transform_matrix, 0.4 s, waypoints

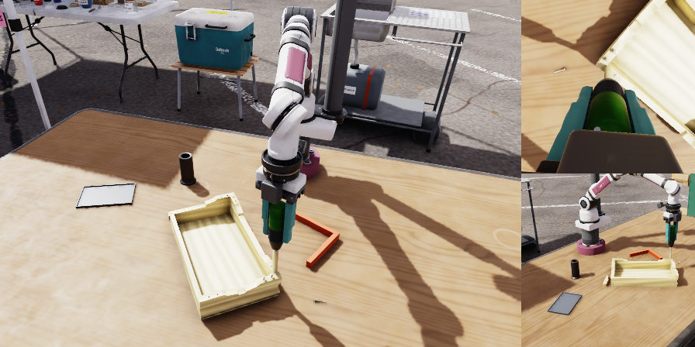R 494 76 172, 1 0 -100, -25 -97 0, 33. Camera 1044 201 688, -79 -23 -56, -29 96 2
matrix: 0.967 -0.253 0.011 0.494 -0.253 -0.968 -0.004 0.076 0.011 0.001 -1.000 0.172; gripper: 0.033

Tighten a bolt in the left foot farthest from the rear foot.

matrix: 0.967 -0.253 0.008 0.493 -0.253 -0.967 0.000 0.076 0.008 -0.002 -1.000 0.168; gripper: 0.000
